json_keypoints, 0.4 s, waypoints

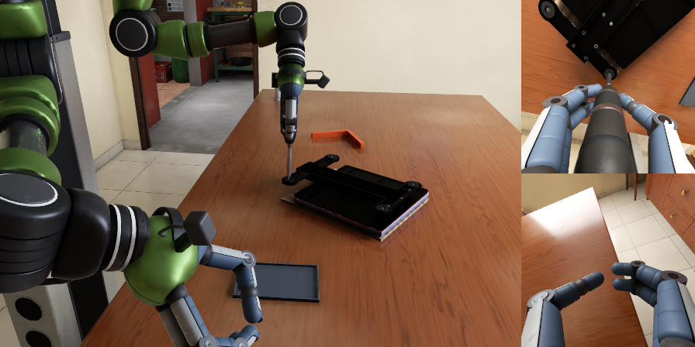R 441 -418 191, 75 -3 -66, -17 -97 -15, 10, tips 0 -14 130, 12 13 131, -12 13 131. L 391 212 175, -2 1 -100, 17 -99 -1, 18, tips 0 20 145, 12 -16 146, -12 -14 145. Base. Camera 512 -728 511, -18 89 -42, 98 19 -2
{"right": {"points": [351.4, -415.1, 270.8, 443.7, -404.0, 193.5, 438.6, -433.0, 188.9], "thumb": [0.0, -13.9, 129.6], "index": [11.5, 13.1, 130.7], "middle": [-11.5, 12.9, 130.7]}, "left": {"points": [394.0, 210.3, 295.1, 394.5, 192.6, 174.8, 388.0, 230.5, 175.4], "thumb": [0.0, 20.4, 144.6], "index": [11.5, -16.4, 145.9], "middle": [-11.5, -13.8, 145.3]}, "base": [0.0, 0.0, 0.000]}

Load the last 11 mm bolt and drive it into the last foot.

{"right": {"points": [351.4, -415.0, 270.8, 443.7, -404.0, 193.5, 438.6, -432.8, 189.0], "thumb": [0.0, -14.0, 129.6], "index": [11.5, 12.7, 130.6], "middle": [-11.5, 12.8, 130.9]}, "left": {"points": [393.9, 209.8, 293.8, 393.1, 199.5, 173.7, 389.1, 223.0, 174.0], "thumb": [0.0, -10.5, 128.6], "index": [11.5, 11.5, 131.9], "middle": [-11.5, 7.0, 135.4]}, "base": [0.0, 0.2, 0.000]}
